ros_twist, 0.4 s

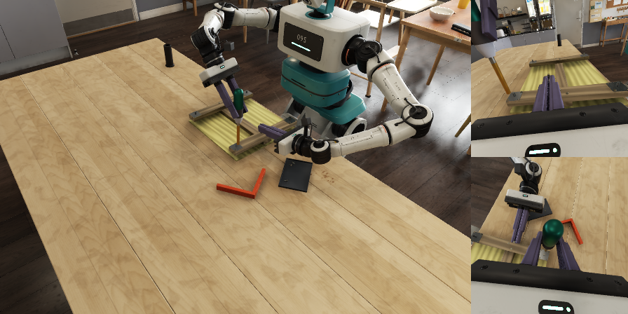R 547 127 204, -9 61 -78, 99 14 0, 32. L 439 126 90, 7 -98 -18, -100 -7 0, 2. Base. Camera 1138 889 839, -46 -61 -65, -80 60 -1

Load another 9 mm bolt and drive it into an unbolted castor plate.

right_twist: {linear: {x: -0.155, y: -0.014, z: 0.111}, angular: {x: 0.01, y: 0.00, z: -0.05}}
right_gripper: {position: 0.000}
left_twist: {linear: {x: 0.000, y: 0.000, z: 0.000}, angular: {x: 0.00, y: 0.00, z: 0.00}}
left_gripper: {position: 0.000}
cmd_vel: {linear: {x: 0.000, y: 0.000}, angular: {z: 0.000}}
